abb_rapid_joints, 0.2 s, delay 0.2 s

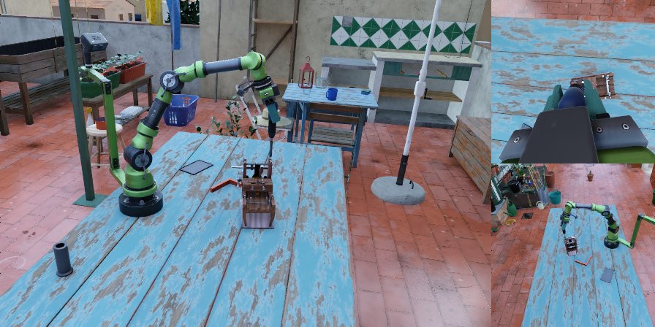R joints -1 24 -47 61 -7 95 -38, 447 -249 378, 33 -19 -92, -51 -86 0, 39. Camera -461 -1364 811, 53 75 -40, 83 -56 4
MoveAbsJ [-0.6,24.0,-47.4,61.3,-6.9,94.9,-38.4], vmax, fine, tool0;
g_MoveTo 38.7;

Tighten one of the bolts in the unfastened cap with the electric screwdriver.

MoveAbsJ [-1.0,23.7,-47.4,62.7,-6.5,93.5,-37.9], vmax, fine, tool0;
g_MoveTo 0.2;
